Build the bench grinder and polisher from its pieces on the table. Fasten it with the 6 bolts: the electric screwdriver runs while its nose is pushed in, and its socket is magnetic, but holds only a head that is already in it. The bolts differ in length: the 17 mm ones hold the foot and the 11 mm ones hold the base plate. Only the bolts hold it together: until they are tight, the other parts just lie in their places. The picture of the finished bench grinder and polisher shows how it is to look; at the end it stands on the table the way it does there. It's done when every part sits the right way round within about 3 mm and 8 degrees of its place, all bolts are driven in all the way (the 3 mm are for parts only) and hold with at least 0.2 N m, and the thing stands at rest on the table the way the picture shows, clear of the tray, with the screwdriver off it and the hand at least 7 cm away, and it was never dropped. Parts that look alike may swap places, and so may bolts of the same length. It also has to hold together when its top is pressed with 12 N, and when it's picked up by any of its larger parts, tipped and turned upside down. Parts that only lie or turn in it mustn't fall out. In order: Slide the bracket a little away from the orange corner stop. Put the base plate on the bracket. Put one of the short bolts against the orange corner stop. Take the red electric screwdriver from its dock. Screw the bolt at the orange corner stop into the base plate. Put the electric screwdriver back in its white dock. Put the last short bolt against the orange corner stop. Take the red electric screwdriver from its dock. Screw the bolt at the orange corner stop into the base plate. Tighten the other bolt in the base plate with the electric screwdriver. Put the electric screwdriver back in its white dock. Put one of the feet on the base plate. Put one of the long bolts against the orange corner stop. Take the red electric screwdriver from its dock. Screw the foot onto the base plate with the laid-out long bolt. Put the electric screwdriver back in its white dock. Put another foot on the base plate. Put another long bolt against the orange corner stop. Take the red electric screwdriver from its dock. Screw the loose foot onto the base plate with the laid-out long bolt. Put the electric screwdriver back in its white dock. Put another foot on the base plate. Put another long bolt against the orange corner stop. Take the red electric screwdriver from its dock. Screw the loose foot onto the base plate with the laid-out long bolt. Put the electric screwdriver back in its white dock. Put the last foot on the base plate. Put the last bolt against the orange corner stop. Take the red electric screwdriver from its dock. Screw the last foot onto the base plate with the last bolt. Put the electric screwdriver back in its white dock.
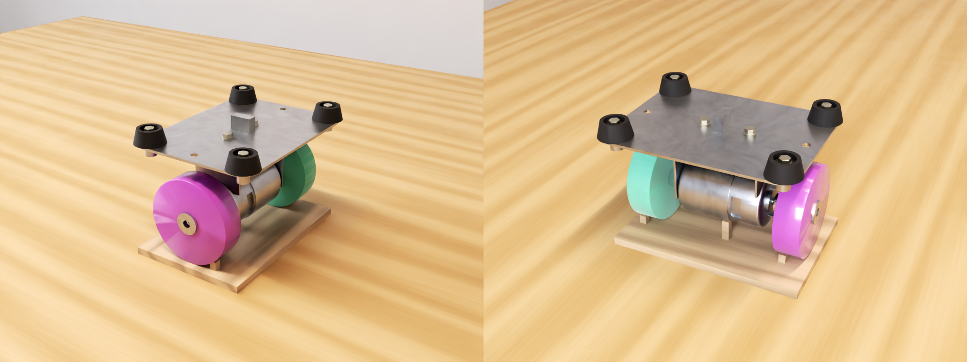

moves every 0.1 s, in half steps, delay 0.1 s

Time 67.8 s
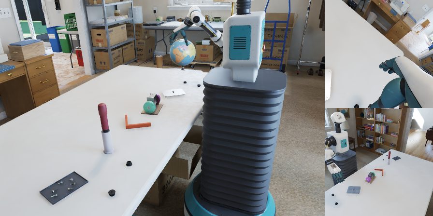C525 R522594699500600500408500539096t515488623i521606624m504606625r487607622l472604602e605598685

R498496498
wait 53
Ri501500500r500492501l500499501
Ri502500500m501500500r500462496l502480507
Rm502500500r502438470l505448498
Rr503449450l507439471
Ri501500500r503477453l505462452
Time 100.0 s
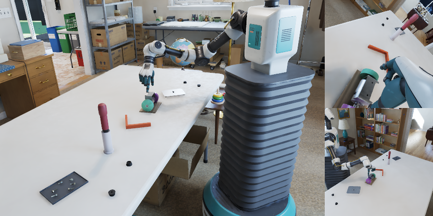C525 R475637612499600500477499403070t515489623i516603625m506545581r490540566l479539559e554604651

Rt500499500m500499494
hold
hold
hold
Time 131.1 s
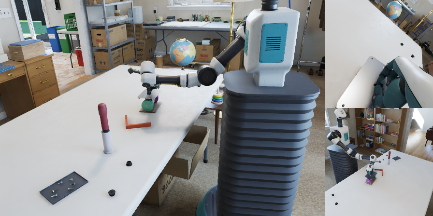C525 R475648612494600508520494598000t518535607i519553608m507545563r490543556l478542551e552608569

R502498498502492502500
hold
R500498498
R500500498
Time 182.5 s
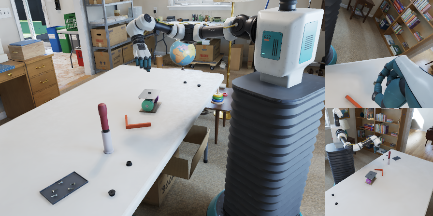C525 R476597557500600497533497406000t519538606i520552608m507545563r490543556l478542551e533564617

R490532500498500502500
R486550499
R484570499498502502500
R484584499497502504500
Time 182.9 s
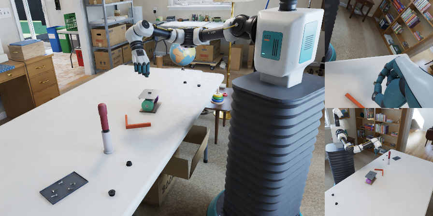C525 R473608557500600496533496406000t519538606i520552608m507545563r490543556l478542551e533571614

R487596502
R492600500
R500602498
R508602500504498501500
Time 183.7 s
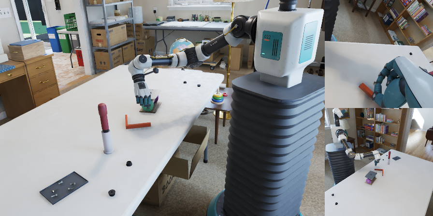C525 R474650557500600497534497406000t519538606i520552608m507545563r490543556l478542551e538595603

R516552499502498500500
R515534499502498500500
R508514500
R506504499502500500500
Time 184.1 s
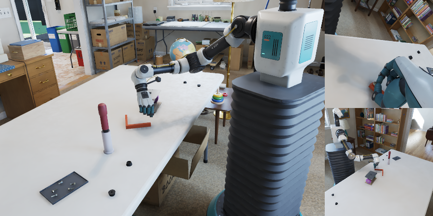C525 R476659557500600498535498406000t519538606i520552608m507545563r490543556l478542551e540599600

hold
R502496498
hold
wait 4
R504502499
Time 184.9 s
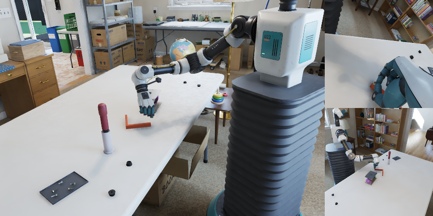C525 R477659557500600499535499406000t519538606i520552608m507545563r490543556l478542551e541600600

R508512502
R512524502
R512530502
R510532502
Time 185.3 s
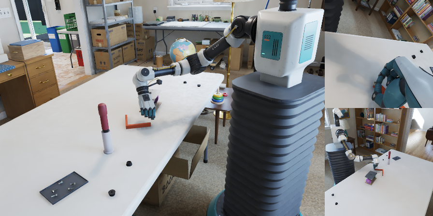C525 R478664558500600499535499406000t519538606i520552608m507545563r490543556l478542551e542601600

R508528502
R506518499
R502510498
hold
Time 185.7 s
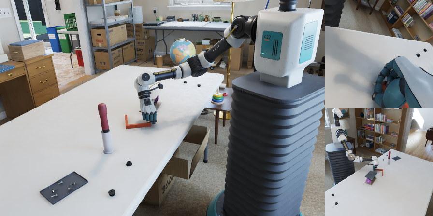C525 R479669558500600499535499406000t519538606i520552608m507545563r490543556l478542551e543604598

hold
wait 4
R502498498
R502502498
R502504498
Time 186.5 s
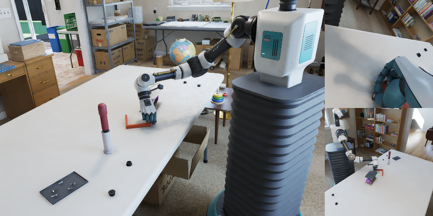C525 R479670558500600499535499406000t519538606i520552608m507545563r490543556l478542551e543604597

R502504500
R502502500
R502504498
R502496498
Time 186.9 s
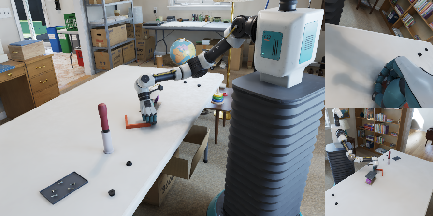C525 R479671558500600499535499406000t519538606i520552608m507545563r490543556l478542551e542604596

Rt500504498
hold
hold
hold
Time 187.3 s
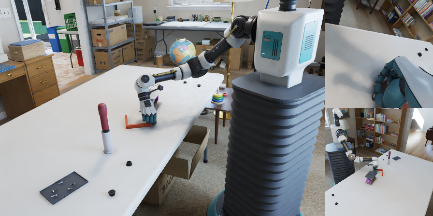C525 R479671558500600499535499406000t519538606i520551608m507545563r490543556l478542551e543604596

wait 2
R502496500t500502499i500498499
Rt500501500i500499500
Rt500498500i500502500
Rt500496500i500504500
hold
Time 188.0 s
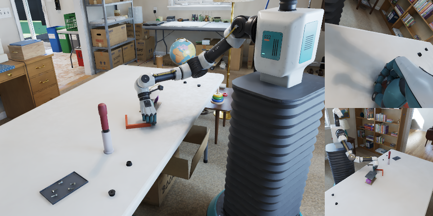C525 R479671558500600499535499406000t519537606i520553608m507545563r490543556l478542551e543604597

Rt499500500i499505500m500499504r500498504l500499502
Rt499498500i499506500m500498507l500498505
Rm500499507r500498507l500499504
Rm499500506
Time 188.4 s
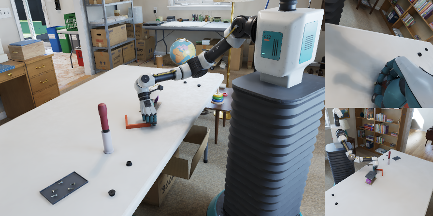C525 R479671558500600499535499406002t518534606i519559608m507543568r490541559l478540555e543604597

Rm499501504r500500504l500500502
Rr500500502
Rm500500502r500500502l500500502
Rr500500502
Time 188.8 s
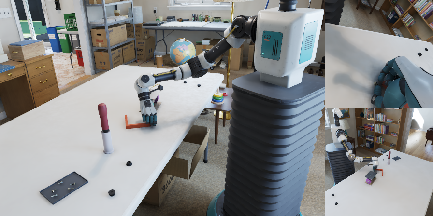C525 R479671558500600499535499406004t518533606i518561608m506543574r490540566l478540558e543604597

Rl501500501
Rl501499502
Rl500499501
Rm500501500l500499501
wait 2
R502492498
R502486498m500500501
R500476500
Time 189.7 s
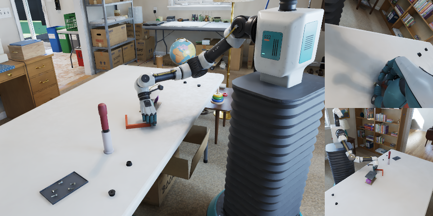C525 R479670558500600499535499406005t518533606i518561608m506544574r490541566l479539560e543604597

R498468500
R496456497
R493450496
R493456496
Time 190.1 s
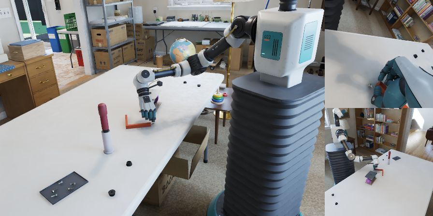C525 R477662558500600499535499406005t518533606i518561608m506544575r490541566l479539560e541600600

R497468495
R500482498
R500492498
hold
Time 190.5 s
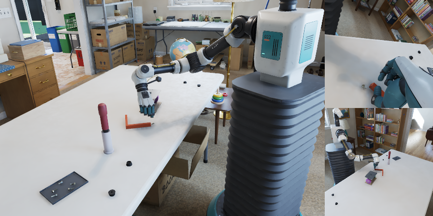C525 R477658557500600499535499406005t518533606i518561608m506544575r490541566l479539560e540599601

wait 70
Rt500499502i499502503m500500501
Rt500490512i498513513m499500514
Rt499474518i500528517m499516536
Rt501462514i504537511m498548546
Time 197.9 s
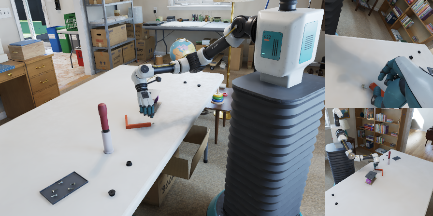C525 R476658557500600499535499406015t518526615i517571619m505543585r490541566l479539560e540599601

Rt498469504m501558532
Rt497481498i505513498m501538512
Ri503505498m502520500
hold
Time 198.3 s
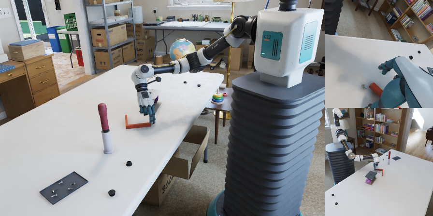C525 R476658557500600499535499406096t516490623i522602625m506599626r490541566l479539560e540599601

Rt500499500i501503499
Rm500502500
hold
hold
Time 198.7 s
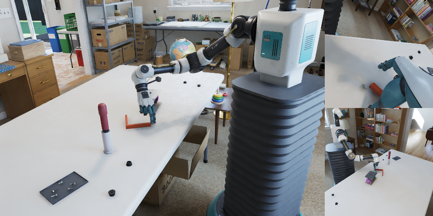C525 R476658557500600499535499406096t515488623i523604625m506607625r490541566l479539560e540599601

Rt500502501i500498501m500497501
R498492498t500505502i500497501
R493486496502504502500t500516504i500492502m500491501r500500497l501501498
R479478492504510503500t500525504i500488503m500487500l501500497
R466470487505514505500t501533502i499483502m500483499r500500497l501500497
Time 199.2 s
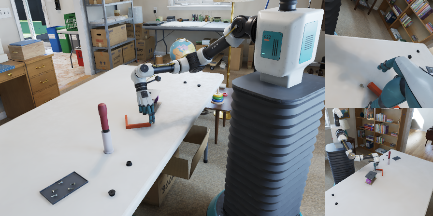C525 R474656557499600500532500405078t515503627i523596627m506597626r490541564l479539558e539599600

R451458482507520507500t501527500i499485501m500487499r500500497l500500497
R437448477508528510500t501518497i499489499m500490499r500500497
R430440472508534510500t499484497i501498497m500497500r500500499l500500499
R429434467508536510500t499478498i501506497m500503500r500500502l500501503
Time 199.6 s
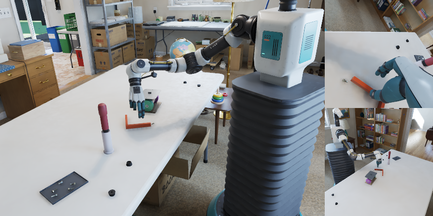C525 R461646552494600506513506401040t516526626i523579627m506582625r490540561l479539555e534598594

R432432464506538509500r500500503
R435430460504540509500l500500503
R439430457500542508500r500500502
R444428454496542507500r500500502
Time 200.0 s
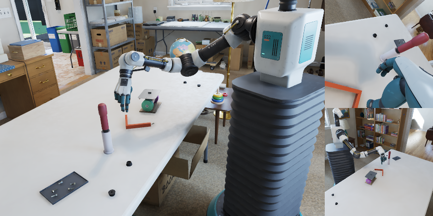C525 R446632545491599511484509402064t515507625i523587625m506586625r490540564l479540559e528597582

R451428449494542507500l500500501
R457428442493544505500
R462430435491542502500
R470434429489540502500
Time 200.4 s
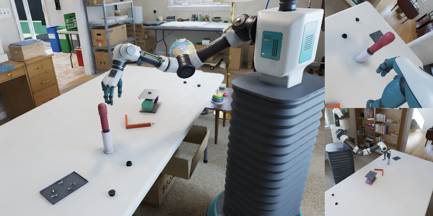C525 R436618533492599508454503411065t515507625i523587625m506586625r490540566l478540559e523594568

R477436422488538500500
R486442418488536500500
R493448415488534498500
R499452412486530497500
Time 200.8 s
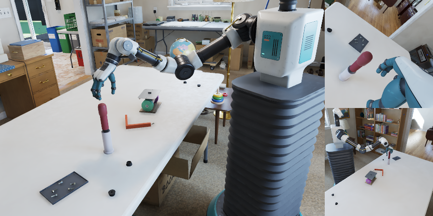C525 R432607515494600501432497427065t515507625i523587625m506586625r490540566l478540559e521591552

R504458421486524497500
R506466432489520496500
R508476451493514496500
R507482467496510499500
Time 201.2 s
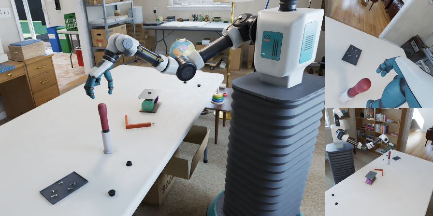C525 R433600500497600493421493439065t515507625i523587625m506586625r490540566l478540559e521587540

R506490483
hold
hold
hold
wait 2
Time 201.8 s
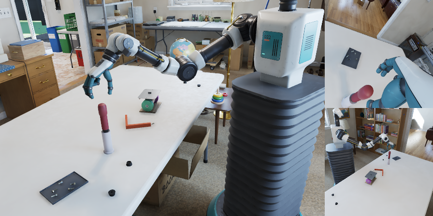C525 R433599498497600493420493440065t515507625i523587625m506586625r490540566l478540559e521587538

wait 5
R502504498498500500500
R502514498
R502532498
R504546499
R504560499
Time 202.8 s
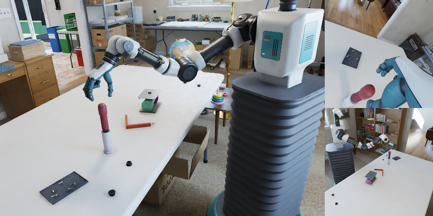C525 R433604498497600492420493440065t515507625i523587625m506586625r490540566l478540559e523590539

R504564501
R504566501
R502562498
R502550498500500500500
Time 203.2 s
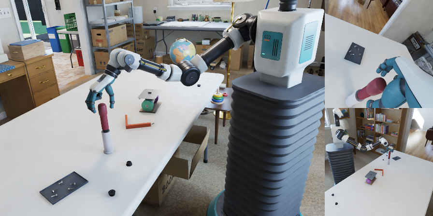C525 R433619498497600492420493440065t515507625i523587625m506586625r490540566l478540559e526595541

R504534501
R504514501
hold
hold
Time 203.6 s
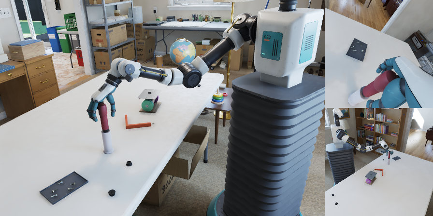C525 R433626498497600492420493440065t515507625i523587625m506586625r490540566l478540559e527597541

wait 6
R504498501
R506500501
R508502502502500502500
R506502501
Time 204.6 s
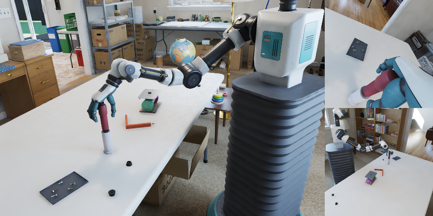C525 R433626498497600492420493440065t515507625i523587625m506586625r490540566l478540559e527598541

R506502499
R504502499
R502502500
R502504500
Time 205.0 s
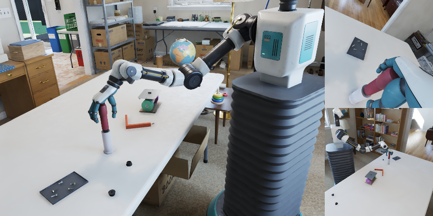C525 R434627499496600493420493440065t515507625i523587625m506586625r490540566l478540559e528599542

R502502500
R504504499
R504504499
R504504499
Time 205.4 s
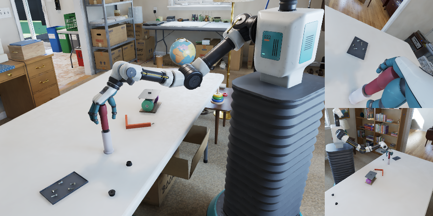C525 R434629499496600492420493440065t515507625i523587625m506586625r490540566l478540559e528599542

R504504501
R504506501
R502496500
hold
